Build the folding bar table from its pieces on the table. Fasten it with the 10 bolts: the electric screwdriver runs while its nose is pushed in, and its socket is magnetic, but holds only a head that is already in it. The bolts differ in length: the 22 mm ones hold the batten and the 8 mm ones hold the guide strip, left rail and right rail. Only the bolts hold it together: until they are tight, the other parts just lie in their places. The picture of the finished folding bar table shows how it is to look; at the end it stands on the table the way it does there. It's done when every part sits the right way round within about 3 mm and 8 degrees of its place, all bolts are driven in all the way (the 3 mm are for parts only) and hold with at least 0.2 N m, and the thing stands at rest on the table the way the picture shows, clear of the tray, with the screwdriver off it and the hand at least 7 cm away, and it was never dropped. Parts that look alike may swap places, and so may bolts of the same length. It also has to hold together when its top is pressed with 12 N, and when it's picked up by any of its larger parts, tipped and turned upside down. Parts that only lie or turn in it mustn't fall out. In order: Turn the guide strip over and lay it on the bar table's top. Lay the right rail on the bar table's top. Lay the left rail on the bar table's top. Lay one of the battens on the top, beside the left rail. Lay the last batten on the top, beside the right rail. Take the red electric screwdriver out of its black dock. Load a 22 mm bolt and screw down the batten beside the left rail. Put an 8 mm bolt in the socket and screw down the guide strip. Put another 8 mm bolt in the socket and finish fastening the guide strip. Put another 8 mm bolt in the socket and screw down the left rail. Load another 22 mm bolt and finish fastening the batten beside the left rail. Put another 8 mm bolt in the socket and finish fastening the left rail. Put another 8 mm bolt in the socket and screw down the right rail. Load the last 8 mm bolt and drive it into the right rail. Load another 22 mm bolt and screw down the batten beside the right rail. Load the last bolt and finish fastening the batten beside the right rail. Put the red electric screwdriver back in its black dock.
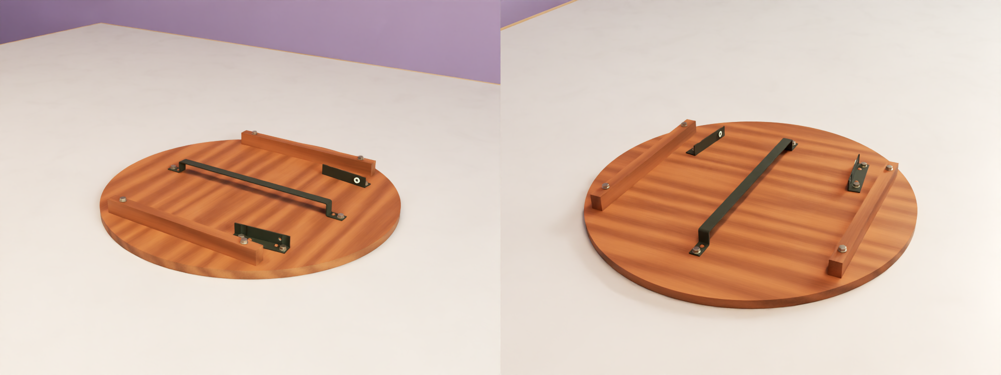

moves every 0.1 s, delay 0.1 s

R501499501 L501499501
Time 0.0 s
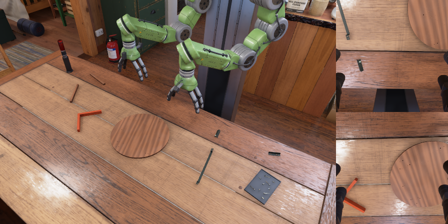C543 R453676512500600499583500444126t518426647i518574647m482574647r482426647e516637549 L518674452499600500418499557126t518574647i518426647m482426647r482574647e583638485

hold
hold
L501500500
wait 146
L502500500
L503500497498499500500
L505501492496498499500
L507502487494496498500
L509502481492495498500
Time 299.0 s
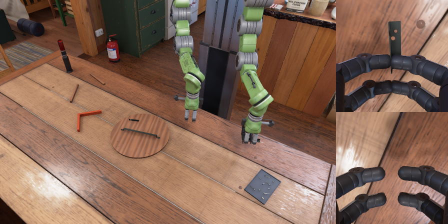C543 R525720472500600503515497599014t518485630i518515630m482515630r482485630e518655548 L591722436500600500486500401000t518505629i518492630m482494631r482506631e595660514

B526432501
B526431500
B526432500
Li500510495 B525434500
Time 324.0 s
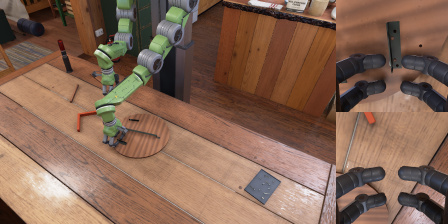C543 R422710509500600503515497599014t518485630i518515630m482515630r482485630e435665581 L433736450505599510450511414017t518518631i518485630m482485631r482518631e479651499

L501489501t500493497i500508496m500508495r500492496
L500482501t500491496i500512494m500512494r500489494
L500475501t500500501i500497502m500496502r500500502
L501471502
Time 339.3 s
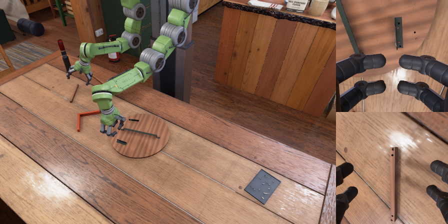C543 R358719561458589515591542505096t518444647i518556647m482555646r482444647e442674605 L433718450505599510450511414014t518515630i518485631m482485630r482515631e481651502

R476519505488499470500t500504500i500489500m500487500r500511500
R481514504490499475500t500506500i500489500m500488500r500511500
R488508503493499483500t500508500i500488500m500488500r500512500
R495504502497499491500t500509500i500488500m500488500r500512500
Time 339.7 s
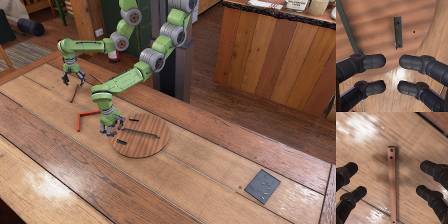C543 R350727562495600501600505503076t518450647i518542647m482540646r482457647e426672595 L433718450505599510450511414014t518515630i518485631m482485630r482515631e482651502

Rt500509500i500488500m500488500r500512500
Rt500509500i500488500m500495500r500512500
Rt500511500i500495500m500495500r500505500
Rt500512500i500495500m500496500r500505500
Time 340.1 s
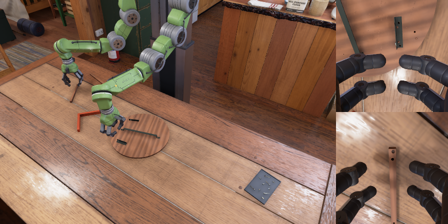C543 R349727562500600499600500504050t518462647i518528647m482529647r482471647e421670593 L433718450505599510450511414014t518515630i518485631m482485630r482515631e482651502

Rt500505500m500499500
Rt500506498i500487497m500488497r500513497
R501499501t500514496i500477492m500477493r500523492 L501499501
Rt500522492i500469486m500468486r500531486
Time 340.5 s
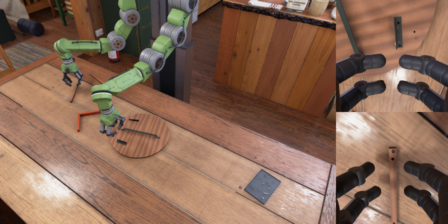C543 R349727562500600499600500504031t518472646i518520645m482521645r482480645e421670593 L433718450505599510450511414014t518515630i518485631m482485630r482515631e481651502

Rt500500502i500510503m500509503r500491503
Ri500520507
Rr500482506
Rt500496501
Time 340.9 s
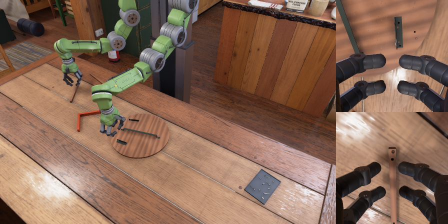C543 R349727562500600499600500504030t518476647i518522646m482522646r482478646e421671594 L433718450505599510450511414014t518515630i518485631m482485630r482515631e482651502

hold
Rm500501500
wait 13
R501500500
R501502499
R501506498
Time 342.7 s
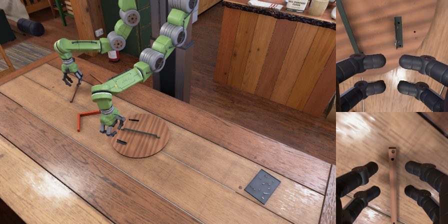C543 R349728562500600499600500504034t518475647i518525647m482525647r482475647e421671593 L433718450505599510450511414014t518515630i518485631m482485630r482515631e482651502

R501510496
R502512495
R502513496
R502512497
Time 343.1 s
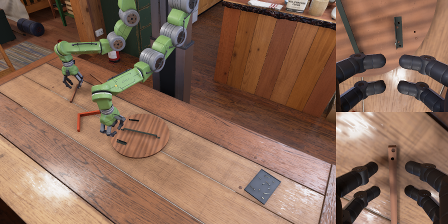C543 R350732561500600499600500504034t518475647i518525647m482525647r482475647e421671593 L433718450505599510450511414014t518515630i518485631m482485630r482515631e482651502

R501510499
R501508500
R501505501
R501502500
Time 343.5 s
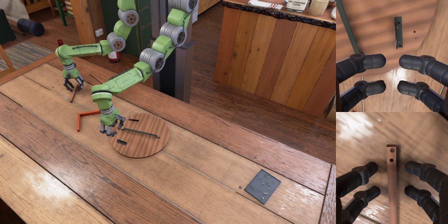C543 R350736560500600499600500504034t518475647i518525647m482525647r482475647e421672593 L433718450505599510450511414014t518515630i518485631m482485630r482515631e482651502

hold
hold
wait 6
Rt500505500i500496500m500496500r500504500
Ri500495500m500495500r500505500
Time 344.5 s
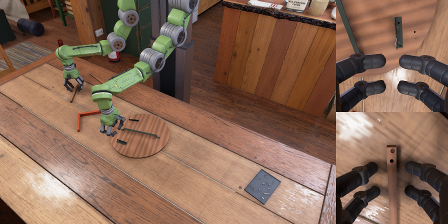C543 R350736560500600499600500504034t518475647i518525646m482525647r482475647e421672593 L433718450505599510450511414014t518515630i518485631m482485630r482515631e481651502

Rt500505500r500505500
Rt500505500i500495500m500495500r500505500
Rt500505500i500495500m500495500r500505500
Rt500505500i500495500m500495500r500505500
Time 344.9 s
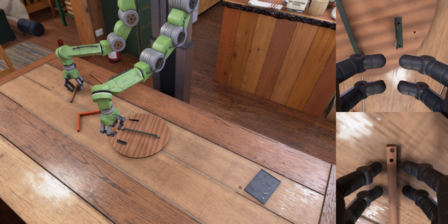C543 R350736560500600499600500504022t518482647i518520646m482520647r482480647e421672593 L433718450505599510450511414014t518515630i518485631m482485630r482515631e481651502

Rt500505500i500495500m500495500r500505500
Rt500505500i500495500m500495500r500505500
Rt500505500i500495500m500495500r500505500
Rt500505500i500495500m500495500r500505500
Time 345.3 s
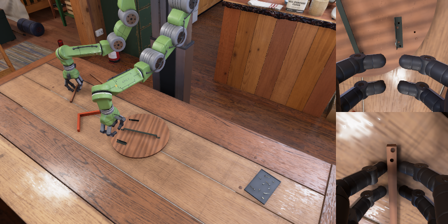C543 R350736560500600499600500504010t518489647i518515647m482515647r482486647e421672593 L433718450505599510450511414014t518515630i518485631m482485630r482515631e481651502

Rt500501500i500498500m500495500r500505500
Ri500500499m500499500r500505500
Rt500507497i500492497m500492497r500508497
Rt500514494i500482492m500483492r500517492
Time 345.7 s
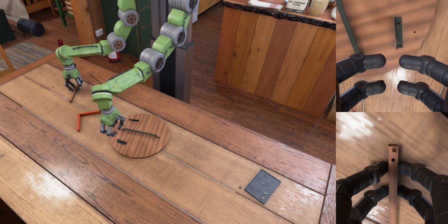C543 R350736560499600499600501504009t518489647i518514647m482513647r482489647e421672593 L433718450505599510450511414014t518515630i518485631m482485630r482515631e481651502

Rt500519490i500473487m500474486r500525486
Rt500519490m500474486r500525486
hold
R502500501t500518491m500475487
R502499501
R502497501i500474487
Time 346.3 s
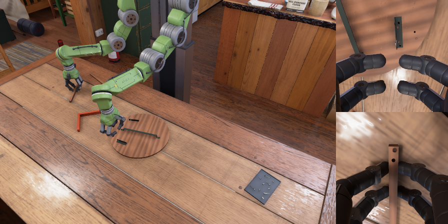C543 R350736560500600499600500504005t518492646i518513646m482512646r482491646e421672593 L433718450505599510450511414014t518515630i518485631m482485630r482515631e482651502

R501494501
R500490501
R500485500
R501480501
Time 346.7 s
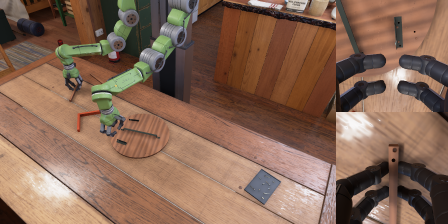C543 R350734560500600499600500503005t518492646i518513646m482512646r482491646e421672593 L433718450505599510450511414014t518515630i518485631m482485630r482515631e482651502

R501475500
R501473501
R501475501
R501480500
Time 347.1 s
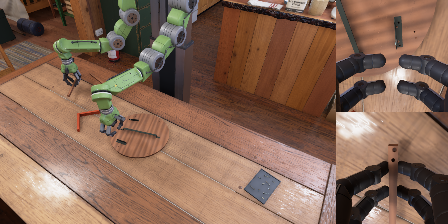C543 R350725560499600499600501504005t518492646i518513646m482512646r482491646e421670593 L433718450505599510450511414014t518515630i518485631m482485630r482515631e482651502

R501486500
R501491500
hold
hold
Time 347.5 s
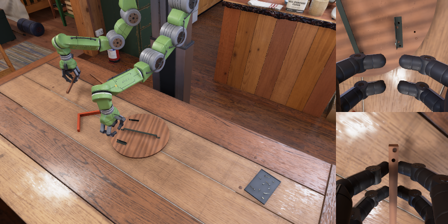C543 R350719560500600499600501503005t518492646i518513646m482512646r482491646e420668593 L433718450505599510450511414014t518515630i518485631m482485630r482515631e482651502

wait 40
Rt500517491
hold
hold
hold
hold
hold
hold
hold
hold
hold
hold
Lt500502502i500498502m500498502r500502502
Lt500511510i500486512m500486512r500514512
Lt500535518i500464518m500464518r500536518
Lt500547514i500452513m500452513r500548513
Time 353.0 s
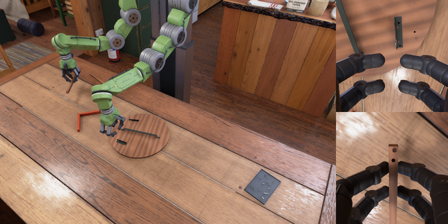C543 R350719560500600499600500504005t518492646i518513646m482512646r482491646e420668593 L433718450505599510450511414029t518522638i518477639m482477639r482523639e482651502

Lt500540505i500457504m500457504r500543504
Lt500522499
Lt500512498i500488498m500488498r500512498
Lm500496499r500504499
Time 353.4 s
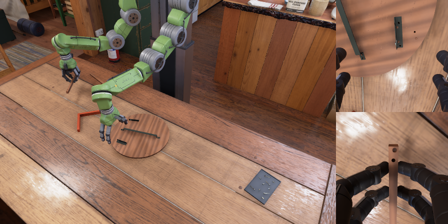C543 R350719560500600499600500504005t518492646i518513646m482512646r482491646e420668593 L433718450505599510450511414121t518568648i518430648m482430648r482570648e482651502

hold
hold
hold
hold
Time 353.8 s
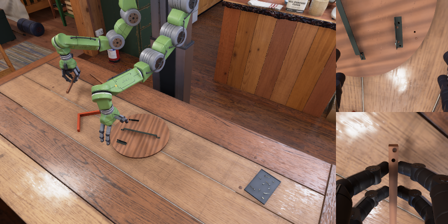C543 R350719560500600499600500504005t518492646i518513646m482512646r482491646e420668593 L433718450505599510450511414126t518574647i518426647m482426647r482574647e482651502

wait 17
Lt500498500i500502500m500502500r500498500
R503497498499502499500 L501499502501499501500t500493500i500508500m500507500r500493500
R506493496498505497500 L502499504502499502500t500488500i500512500m500511500r500489500
R511488491496510494500e496496498 L503498506504498504500t500489499i500510499m500511499r500490499
R516484487495515491500 L503497508507497505500t500492499i500510499m500510499r500490499
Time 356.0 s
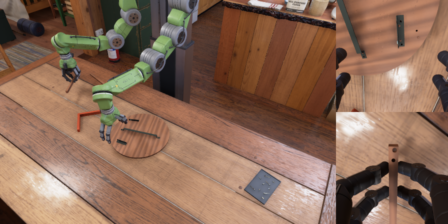C543 R352717558504600496600496496005t518492646i518513646m482512646r482491646e420667592 L433718451502599513451512414108t518562647i518438647m482437647r482563647e483651502

R522480481494521487500 L504497511510495507500t500494500i500511500m500511500r500490500
R527476477494526483500 L505496514511494509500t500495500i500512500m500512500r500488500
R529475474495528480500 L506496516513493510500t500495500i500512500m500512500r500488500
R530477474496529477500 L506496517514493510500t500494500i500511500m500512500r500489500
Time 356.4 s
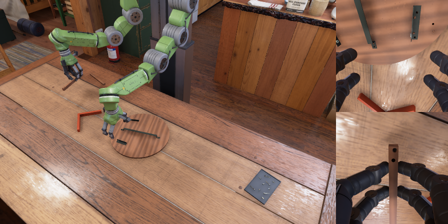C543 R361709550519597486592478469005t518492646i518513646m482512646r482491646e419662592 L434717456491596525456519412090t518555646i518449647m482449647r482551647e486652502

R530480474498529476500 L506496517514493510500t500492500i500512500m500512500r500488500
R529483475501528475500 L506497517514494510500t500491500i500512500m500512500r500488500
R529485475503527474500 L506497517514493510500t500491500i500512500m500512500r500488500
R529486475504526473500 L506497517514493510500t500491500i500512500m500512500r500488500
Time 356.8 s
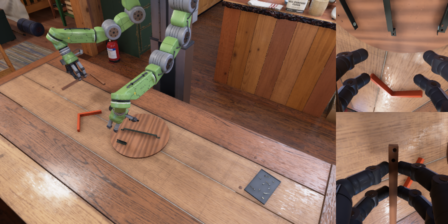C543 R376701538544585472556449434005t518492646i518513646m482512646r482491646e417649590 L436715464473586543461531413063t518544646i518465647m482465647r482536647e494654503

R528488475506526473500 L506496517514493511500t500490500i500506500m500505500r500490500
R528490475508525472500 L505496517514494511500t500488500i500505500m500505500r500495500
R528492476510523472500 L505496517514493510500t500488500i500504500m500504500r500496500
R527493476512521472500 L505496517513493510500t500499500i500504499m500504499r500496499e513510507
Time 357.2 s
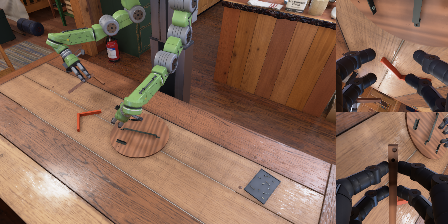C543 R387696529560571463514445418005t518492646i518513646m482512646r482491646e416644589 L437713470458573554464541416044t518532647i518472647m482472647r482527647e498655505

R526495477513520471500 L506497518513493511500t500496499i500511498m500511498r500489498
R526496477514519471500e496501493 L506497518514493511500t500491497i500517495m500517495r500484495
R526497478515517471500t500517492e498509493 L505497518514494510500t500486496i500520493m500519493r500481493
R527499478516516471500 L505497518514494510500t500499501i500493502m500493502r500508502
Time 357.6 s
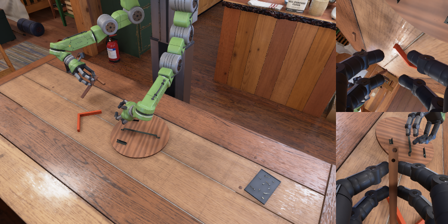C543 R398694518574551456471465411005t518492646i518513646m482512646r482491646e414642586 L439711477443555561465551421022t518524645i518486644m482486643r482514644e504659509

R526500478517515470500e500511493 L505498518514493511500
R526501478517513470500e502514494 L505497518514493511500
R526503479518512470500e502516494 L505497518514493510500
R526504480519511471500e504516494 L505497518513494510500e507504510
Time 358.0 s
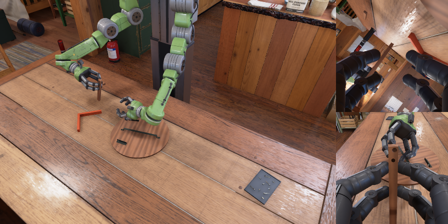C543 R409693509582530451447506415005t518492647i518512646m482512646r482491646e414647583 L440710484430533563464561429032t518525646i518477647m482477646r482524647e508663514

R525506480519509471500 L505498518513494511500
R523507480518508472500t500517491e504516493 L504497518513493510500m500499500
R521508483516507475500 L504498516512494509500e505505511
R517507486514506479500e505513497 L503497513509496507500
